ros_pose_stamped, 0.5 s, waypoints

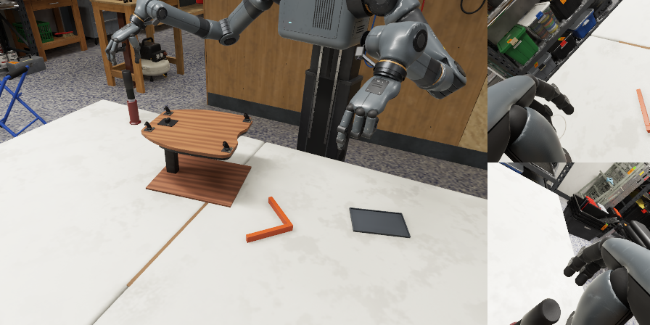R 506 -561 1022, 8 -3 -100, 95 -30 8, 70, tips 16 3 123, 28 90 124, 6 90 125, -13 40 67. L 532 390 1053, 0 0 -100, -100 0 0, 46, tips 16 -4 122, 27 -89 124, 6 -44 75, -13 -41 66. Base. Camera 1197 638 1406, -64 -55 -54, -66 75 2
right_pose: {position: {x: 0.5058, y: -0.5614, z: 1.0220}, orientation: {x: 0.805, y: 0.592, z: 0.022, w: 0.036}}
right_gripper: {position: 0.0701}
right_thumb: {thumb_x: 0.0161, thumb_y: 0.0032, thumb_z: 0.1232}
right_index: {index_x: 0.0275, index_y: 0.0899, index_z: 0.1245}
right_middle: {middle_x: 0.0056, middle_y: 0.0898, middle_z: 0.1248}
right_ring: {ring_x: -0.0131, ring_y: 0.0403, ring_z: 0.0666}
left_pose: {position: {x: 0.5318, y: 0.3902, z: 1.0531}, orientation: {x: 0.706, y: -0.708, z: 0.001, w: 0.000}}
left_gripper: {position: 0.0460}
left_thumb: {thumb_x: 0.0165, thumb_y: -0.0039, thumb_z: 0.1225}
left_index: {index_x: 0.0274, index_y: -0.0890, index_z: 0.1241}
left_middle: {middle_x: 0.0056, middle_y: -0.0437, middle_z: 0.0750}
left_ring: {ring_x: -0.0131, ring_y: -0.0406, ring_z: 0.0663}
base: {forward: 0.0000, left: 0.0000, turn_left: 0.000}

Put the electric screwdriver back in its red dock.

right_pose: {position: {x: 0.5058, y: -0.5608, z: 1.0391}, orientation: {x: 0.804, y: 0.593, z: 0.022, w: 0.034}}
right_gripper: {position: 0.0705}
right_thumb: {thumb_x: 0.0159, thumb_y: 0.0027, thumb_z: 0.1231}
right_index: {index_x: 0.0271, index_y: 0.0900, index_z: 0.1244}
right_middle: {middle_x: 0.0056, middle_y: 0.0905, middle_z: 0.1247}
right_ring: {ring_x: -0.0133, ring_y: 0.0398, ring_z: 0.0665}
left_pose: {position: {x: 0.5318, y: 0.3904, z: 1.0530}, orientation: {x: 0.706, y: -0.708, z: 0.001, w: 0.000}}
left_gripper: {position: 0.0457}
left_thumb: {thumb_x: 0.0165, thumb_y: -0.0037, thumb_z: 0.1220}
left_index: {index_x: 0.0272, index_y: -0.0887, index_z: 0.1240}
left_middle: {middle_x: 0.0056, middle_y: -0.0437, middle_z: 0.0748}
left_ring: {ring_x: -0.0132, ring_y: -0.0406, ring_z: 0.0656}
